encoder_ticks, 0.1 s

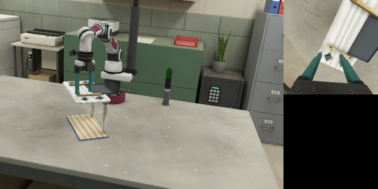R joints -2 52 41 -33 106 -89, 536 15 225, 0 0 -100, -84 54 0, 60. Camera 1778 473 669, -94 -15 -32, -19 98 9
2030,2640,2511,1670,3249,1031,60

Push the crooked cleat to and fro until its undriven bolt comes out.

2017,2509,2752,1736,3102,1179,60
